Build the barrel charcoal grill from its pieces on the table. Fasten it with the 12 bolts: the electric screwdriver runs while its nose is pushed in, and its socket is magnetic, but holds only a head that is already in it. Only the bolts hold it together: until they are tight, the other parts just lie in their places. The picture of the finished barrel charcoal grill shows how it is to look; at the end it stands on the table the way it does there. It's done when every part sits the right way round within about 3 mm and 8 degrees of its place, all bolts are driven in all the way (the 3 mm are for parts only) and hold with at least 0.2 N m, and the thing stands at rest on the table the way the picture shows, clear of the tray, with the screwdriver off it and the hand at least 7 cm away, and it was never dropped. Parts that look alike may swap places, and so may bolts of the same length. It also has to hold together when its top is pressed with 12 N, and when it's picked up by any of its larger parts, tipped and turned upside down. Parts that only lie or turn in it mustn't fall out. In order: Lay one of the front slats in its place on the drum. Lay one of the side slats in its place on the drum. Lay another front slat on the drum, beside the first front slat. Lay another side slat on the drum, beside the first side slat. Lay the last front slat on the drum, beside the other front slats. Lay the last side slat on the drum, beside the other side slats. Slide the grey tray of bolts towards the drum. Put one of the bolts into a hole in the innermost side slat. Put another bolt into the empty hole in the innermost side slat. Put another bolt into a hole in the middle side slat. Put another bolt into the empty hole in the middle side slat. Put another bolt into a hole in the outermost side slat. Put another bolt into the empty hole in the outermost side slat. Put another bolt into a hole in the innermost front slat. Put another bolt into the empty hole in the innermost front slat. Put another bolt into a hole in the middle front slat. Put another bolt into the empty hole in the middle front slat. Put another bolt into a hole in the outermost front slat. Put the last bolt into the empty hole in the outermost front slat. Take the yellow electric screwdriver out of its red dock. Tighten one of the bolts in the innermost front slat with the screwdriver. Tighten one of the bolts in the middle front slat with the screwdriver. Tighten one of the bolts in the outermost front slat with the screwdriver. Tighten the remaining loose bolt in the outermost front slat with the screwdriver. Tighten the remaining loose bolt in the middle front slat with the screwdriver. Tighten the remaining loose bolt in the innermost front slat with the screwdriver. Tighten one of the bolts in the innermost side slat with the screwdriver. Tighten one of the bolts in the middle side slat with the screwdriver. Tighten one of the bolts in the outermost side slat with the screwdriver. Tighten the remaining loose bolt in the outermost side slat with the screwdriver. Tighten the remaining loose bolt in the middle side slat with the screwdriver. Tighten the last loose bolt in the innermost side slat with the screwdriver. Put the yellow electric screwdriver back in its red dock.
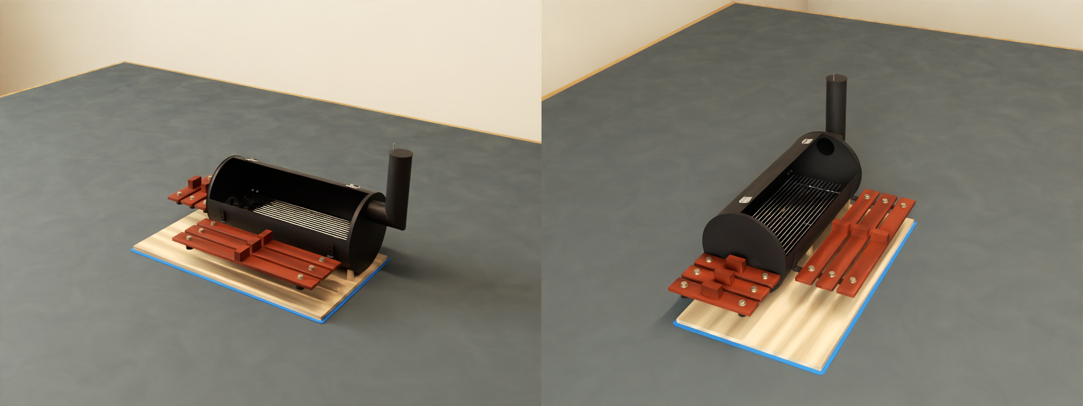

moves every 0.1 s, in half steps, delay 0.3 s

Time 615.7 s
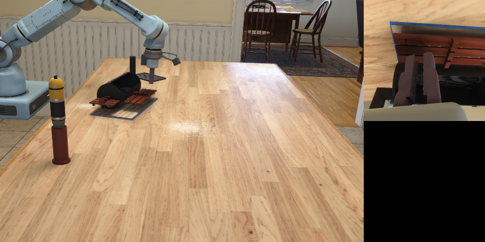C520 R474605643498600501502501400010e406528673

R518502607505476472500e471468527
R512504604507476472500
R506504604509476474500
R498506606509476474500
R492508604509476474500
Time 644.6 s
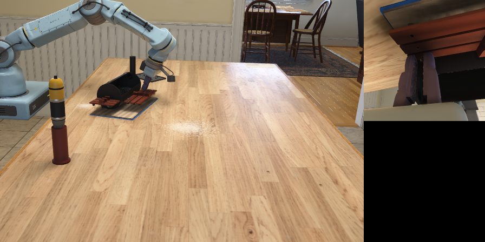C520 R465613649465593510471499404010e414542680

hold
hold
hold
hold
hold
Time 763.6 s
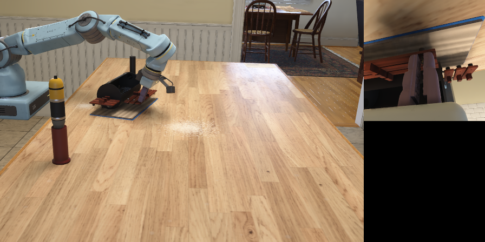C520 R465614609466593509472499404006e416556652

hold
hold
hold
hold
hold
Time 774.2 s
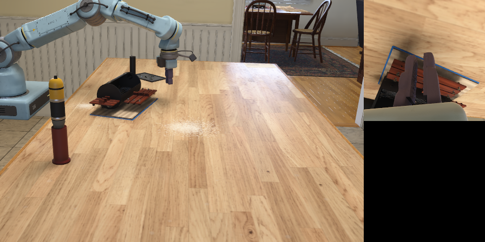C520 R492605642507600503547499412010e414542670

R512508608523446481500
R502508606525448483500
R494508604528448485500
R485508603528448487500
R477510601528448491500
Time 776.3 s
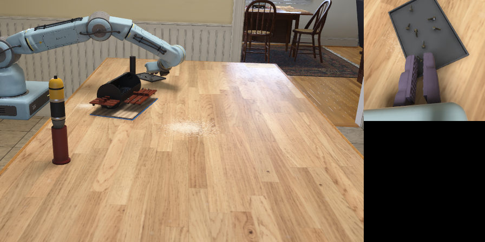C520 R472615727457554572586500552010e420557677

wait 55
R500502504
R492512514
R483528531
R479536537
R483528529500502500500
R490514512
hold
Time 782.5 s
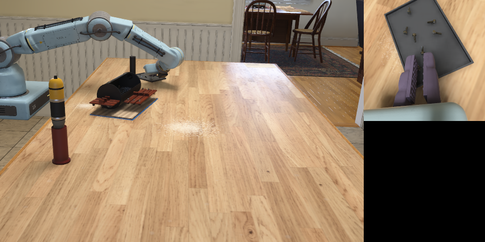C520 R469620732457554572585500552010e420558679

hold
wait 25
R500500500500500500497
hold
hold
R500500500500500500497
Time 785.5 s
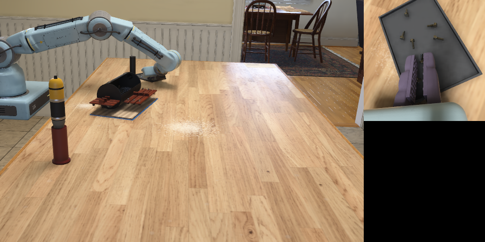C520 R468622734457554572586500551009e419557680

hold
hold
hold
hold
hold
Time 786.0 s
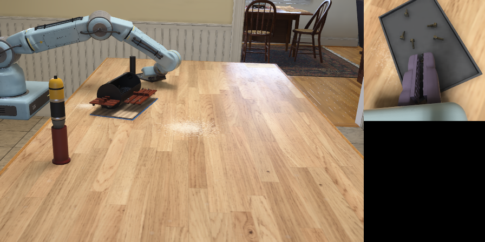C520 R468622734457554572586500551006e419557680

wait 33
R500498500
R500488500
R500480500498502500500
R500480496496506498500
R502484490492514496500
R507478476488526494500e474432499
R511472464482536493500
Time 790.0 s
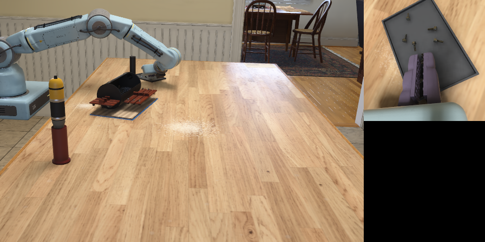C520 R468619733459556572587500549006e418553680

R512468450474546491500
R514472439470550493500
R512476434470552495500
R512484432470552499500
R512484430470554501500
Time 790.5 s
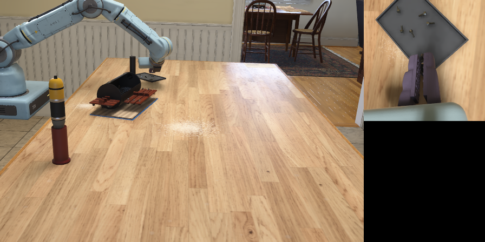C520 R471613724485569570598500520006e411536679

R512486430470552505500
R512488430470552509500
R510490430470552511500
R508490428472552513500
R507490426472552515500
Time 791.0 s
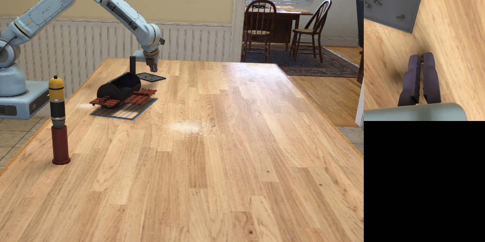C520 R474608703515588545594501466006e398519686

R508494428475552519500
R506496428477552523500
R503496426479552525500
R501494426481552525500
R497494426485552527500
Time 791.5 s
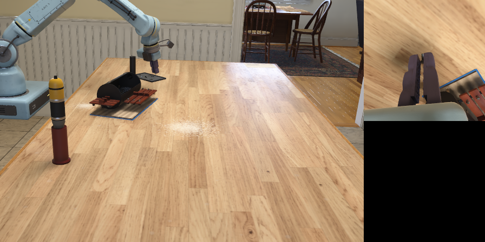C520 R476605683515598514566501425006e398520696

R496496428489552526500
R498498430491552528500
R502502430493552530500
R504508432495552530500
R500514438499550530500
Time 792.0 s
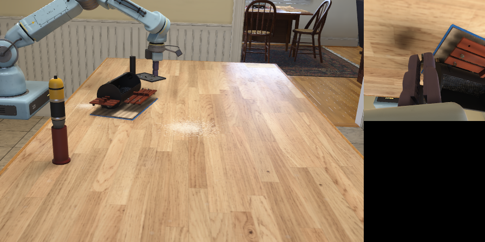C520 R475604665495600499527501404006e404529696

R500520448503546526500
R501522460503538522500
R499518476502524514500
R500514488502516508500
R500506496502506504500
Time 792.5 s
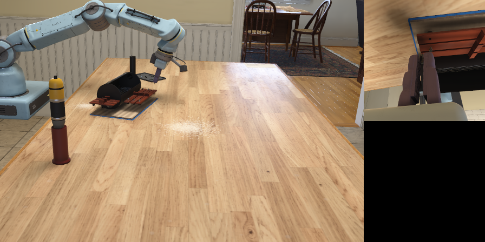C520 R476607649469595506481500402006e416548679

hold
hold
hold
hold
hold
hold
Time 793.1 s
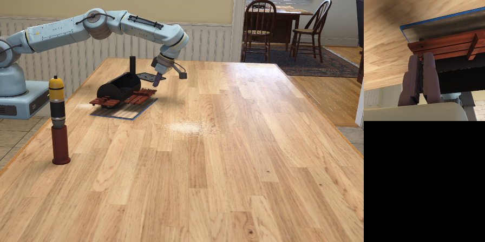C520 R476609646464593511472500404006e419555672

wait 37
R500504500
R498514500
R496518500
R496512500
hold
hold
hold
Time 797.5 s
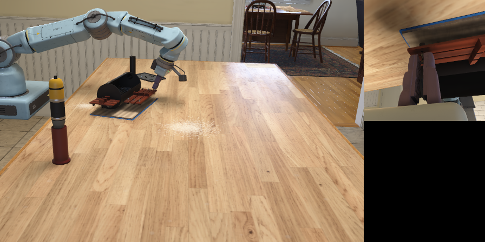C520 R475612646464593511472500404006e419555673

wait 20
R500502500502500498500
R500506500504500496500
R500508500504500494500
hold
R500502500502500498500
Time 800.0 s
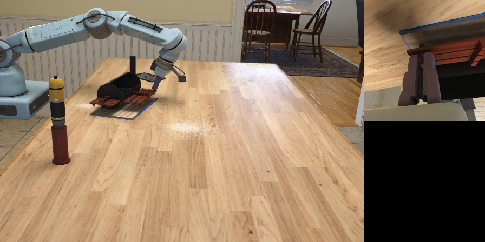C520 R475612646465593512472501404006e419555673

hold
R500500500
hold
hold
hold
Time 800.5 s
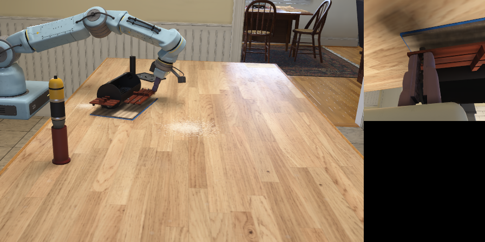C520 R475613646468594514472504404006e419553673

hold
hold
hold
hold
hold
hold
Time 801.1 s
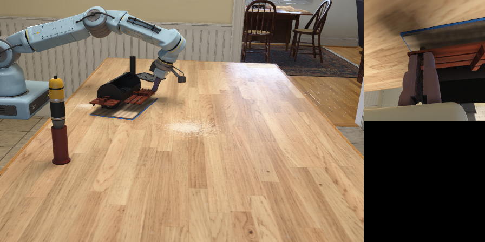C520 R475613646468594514472504404006e419553673

hold
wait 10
R500500500500500500504
hold
hold
hold
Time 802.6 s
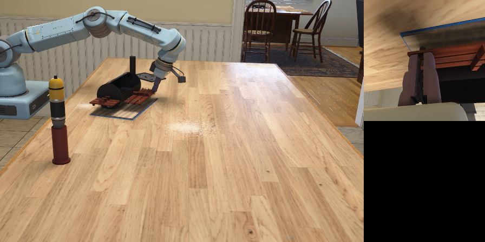C520 R475613646468594514472504404006e419553673

hold
hold
hold
hold
hold
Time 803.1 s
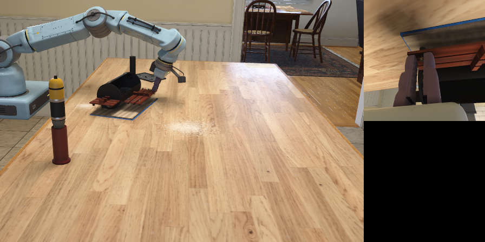C520 R475613646468594514472504404010e419553673

hold
hold
hold
hold
hold
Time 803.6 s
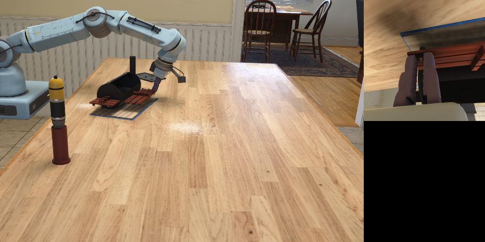C520 R475613646468594514472504404010e419553673

hold
hold
hold
hold
hold
hold
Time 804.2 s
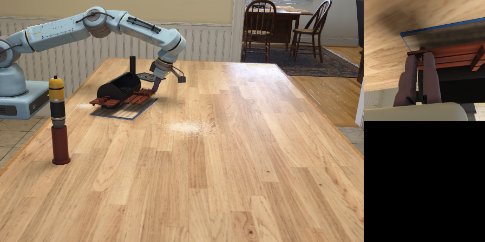C520 R475613646468594514472504404010e419553673

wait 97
R500494500
R500484500
R500480502500496498500
R502484506498492496500
R509484518498482490500
R515480532497470484500
R520478547497460478500
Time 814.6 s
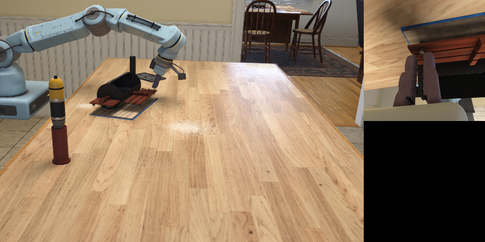C520 R475610647469594512475504403010e418551674

R520482559497454474500
R518486569499450470500
R516492571503450470500
R515496576507448472500
R511498578509448474500
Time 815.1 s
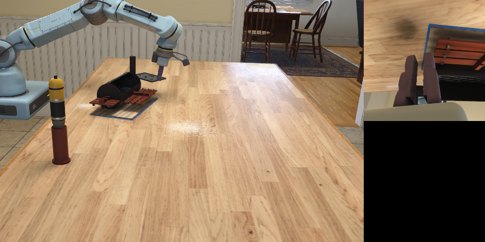C520 R480605660488599502513503401010e412539688

R507500580513448474500
R503500582515448473500
R501502580517448475500
R495506582519448477500
R491508580521450481500
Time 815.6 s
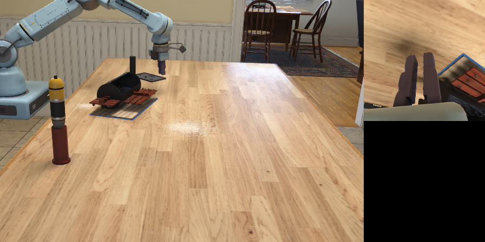C520 R483605682511599511560503420010e403527696

R487504582525448483500
R483504579526448485500
R479506579528448487500
R475510581530448491500
R471512577530448495500
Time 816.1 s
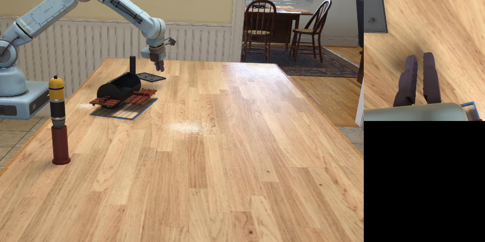C520 R480606702517592536589502454010e400522693

R467512577530448497500
R464510573530448499500
R460512569530448503500
R456516568530446507500
R456520560528450509500
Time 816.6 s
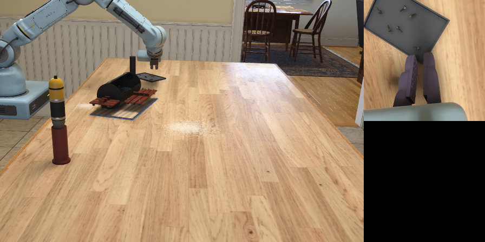C520 R471609726495576565600500507010e405528684

R460522549524456509500
R469518535518466507500
R479516521512478506500
R488510508506488504500
hold
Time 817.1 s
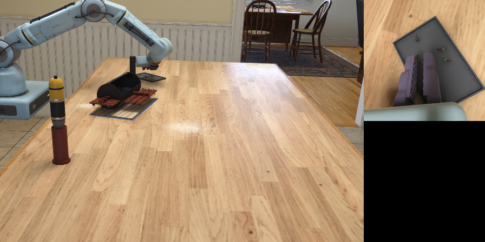C520 R461614740462558572588500547010e413540684

hold
hold
R500500500
hold
hold
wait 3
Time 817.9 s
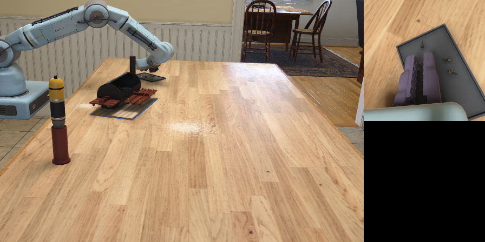C520 R459615742455555571585500553010e415546684

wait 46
R496506506
R487520522
R475534537
R475534535
R485520519
hold
hold
hold
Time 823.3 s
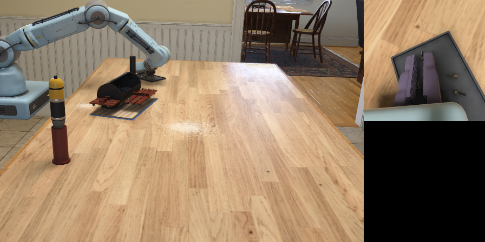C520 R455621748455555571585500553010e415547688

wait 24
R500500500500500500496
hold
hold
hold
hold
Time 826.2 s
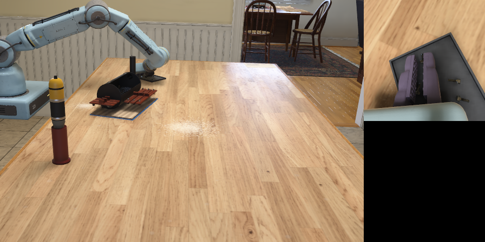C520 R454622749455555571585500553009e415547688

R500500500500500500497
hold
hold
hold
hold
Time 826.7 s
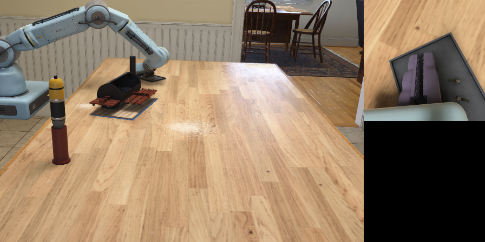C520 R454622749455555571585500553006e415547688

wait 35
R500498500
R500490502
R500482500
R498478498498496498500
R496474492496492498500
R491460482492484494500
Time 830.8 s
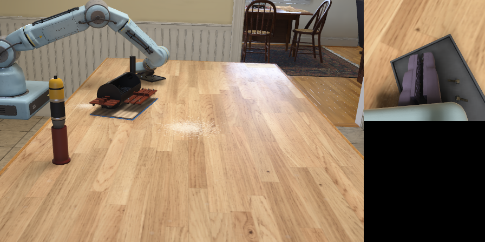C520 R454620749455555571585500553006e415546688

R485446470488474490500
R476436455486466486500
R470436439483462485500
R467438423483460483500
R469446417485458482500
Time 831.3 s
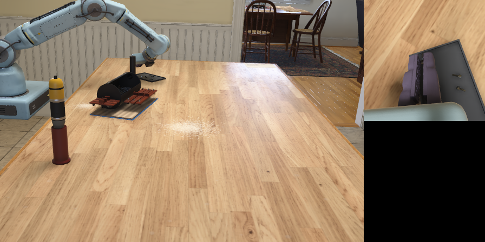C520 R451608742448564557573499568006e410537688

R471454409485458480500
R473462405487460478500
R473466401489460478500
R475472399491458478500
R477476399493458478500
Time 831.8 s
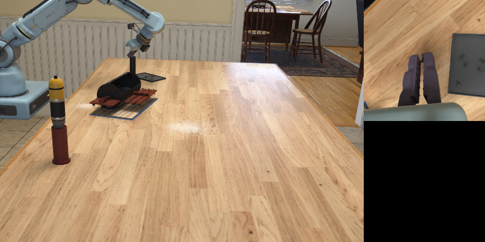C520 R443595722445578529546499589006e402523684

R481478399493458476500
R484480396495458476500
R486484394497458476500
R490490396501460476500
R490490396503460476500
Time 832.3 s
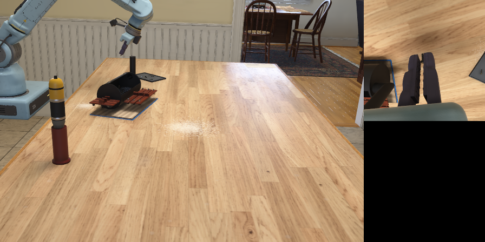C520 R437588694458591504509500600006e389508676

R493490398503460476500
R495492400505460476500
R499496398507460476500
R501502398509462478500
R503506398511462480500
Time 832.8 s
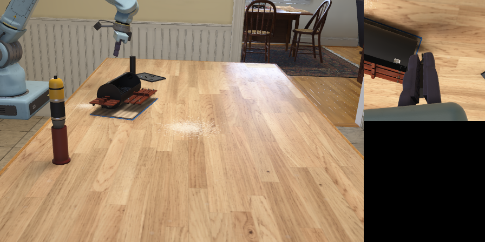C520 R435585666480598494471499596006e374498666

R505508402511460480500
R507514404513460480500
R511518404515460481500
R515526405517460483500
R517532407519462483500
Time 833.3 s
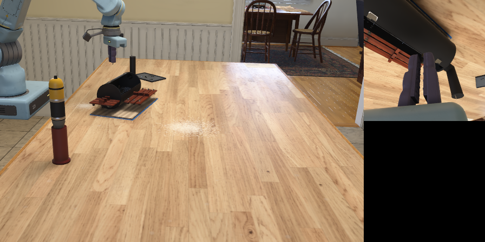C520 R436587636503600503434500575006e364496650

R515544413522460485500e504556394
R516554427520460487500
R514560443520464489500
R511558464518470491500
R505550478512478494500
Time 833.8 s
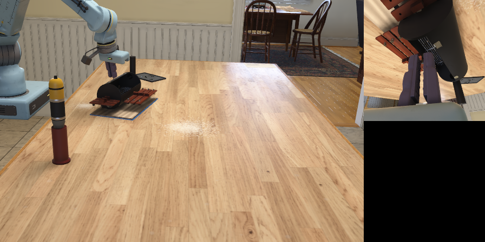C520 R439595614512597522413500549006e365505630

R504532490508488496500
R502514496504494498500
hold
R500500502
hold
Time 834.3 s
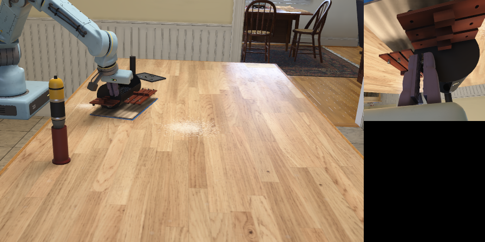C520 R442608606511593536404501529006e368521612

hold
hold
hold
hold
hold
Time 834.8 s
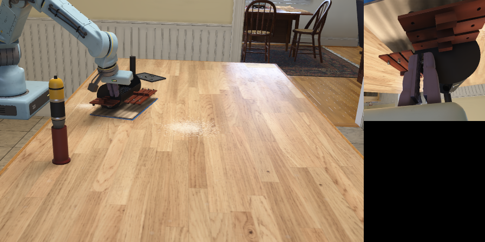C520 R442608606511593536404501528006e369521612

hold
hold
hold
hold
hold
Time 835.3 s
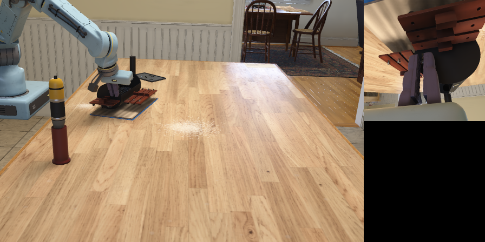C520 R442608606511593536404501528006e369521612

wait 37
R500506500
R500514500
R500518502
hold
R500502500
hold
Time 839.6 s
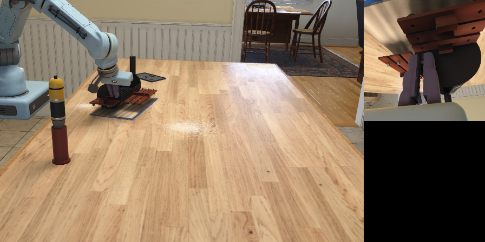C520 R442609606511593536404501528006e369522611

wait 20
R500502500
R500506500
R500508500498500498500e494506490
R500508500
R500504500500500498500
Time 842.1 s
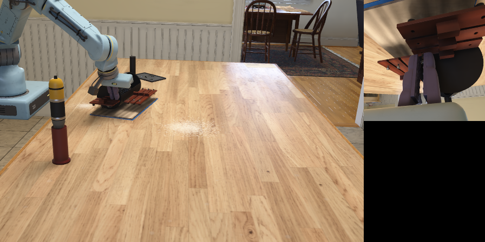C520 R442611606511593536404501528006e369522611

hold
hold
hold
hold
hold
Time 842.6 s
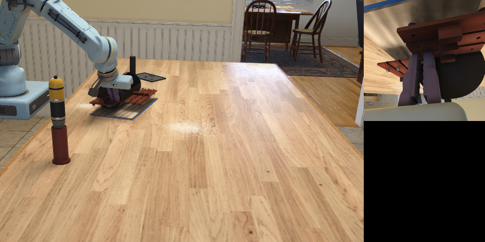C520 R442612606513593535404502528006e368523609

hold
hold
hold
hold
hold
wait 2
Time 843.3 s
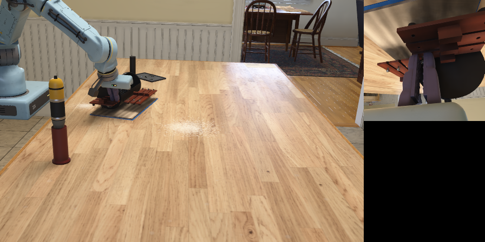C520 R442612606513593535404502528006e368523609

hold
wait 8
R500500500500500500505
R500500500500500500504
hold
hold
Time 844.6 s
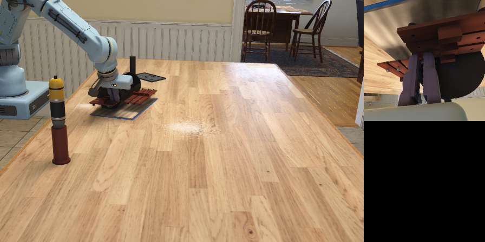C520 R442612606513593535404502528006e368523609

hold
hold
hold
hold
hold
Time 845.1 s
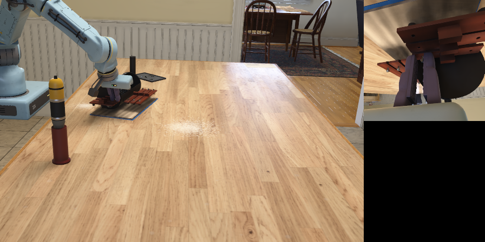C520 R442612606513593535404502528010e368523609

hold
hold
hold
hold
hold
